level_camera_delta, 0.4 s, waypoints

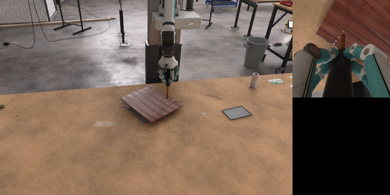R 125 654 1151, 6 100 3, -35 -1 93, 27, tips 0 -21 147, 20 -7 146, 12 17 147, -13 18 147, -21 -7 147. Base. Camera 864, 0 56 83, 100 0 0

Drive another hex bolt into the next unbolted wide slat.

R508500520493449509486t499526484i468508477m480473476r518468475l534514474 B500500500
